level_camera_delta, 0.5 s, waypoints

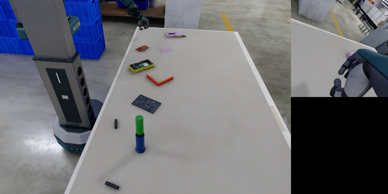R -15 706 1702, 1 100 0, 81 0 59, 5, tips 17 32 106, 18 62 108, 6 43 74. Base. Camera 1551, 0 66 75, 100 0 0

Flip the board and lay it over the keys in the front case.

R500501500500500500501t500500500i500499500m500500499 B362500501
